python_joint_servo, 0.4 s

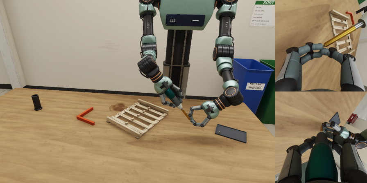R joints 21 -6 76 33 -93 -113, 535 -44 191, 2 63 -78, -47 69 55, 21, tips 0 -20 145, 12 19 146, -12 18 146. L joints 24 -2 46 50 -74 38, 529 40 84, 4 -75 -65, -61 -54 58, 0, tips 0 5 128, 12 -4 130, -12 -4 130. Torso joints 864. Base. Camera 1306 -138 605, -90 -11 -43, -13 99 1
right.servo_j([0.363, -0.110, 1.328, 0.584, -1.629, -1.965])
right.gripper.move(0.021)
right.move_thumb(0.000, -0.020, 0.145)
right.move_index(0.012, 0.019, 0.146)
right.move_middle(-0.012, 0.018, 0.146)
left.servo_j([0.425, -0.037, 0.803, 0.867, -1.290, 0.655])
left.gripper.move(0.000)
left.move_thumb(0.000, 0.005, 0.128)
left.move_index(0.012, -0.004, 0.130)
left.move_middle(-0.012, -0.004, 0.130)
torso.move(0.864)
base.move(0.000, 0.000, 0.000)

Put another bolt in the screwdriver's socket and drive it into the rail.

right.servo_j([0.362, -0.111, 1.332, 0.583, -1.632, -1.964])
right.gripper.move(0.006)
right.move_thumb(0.000, 0.002, 0.136)
right.move_index(0.012, 0.003, 0.140)
right.move_middle(-0.012, 0.002, 0.140)
left.servo_j([0.422, -0.038, 0.811, 0.865, -1.293, 0.659])
left.move_thumb(0.000, 0.004, 0.128)
left.move_index(0.012, -0.003, 0.129)
left.move_middle(-0.012, -0.002, 0.129)
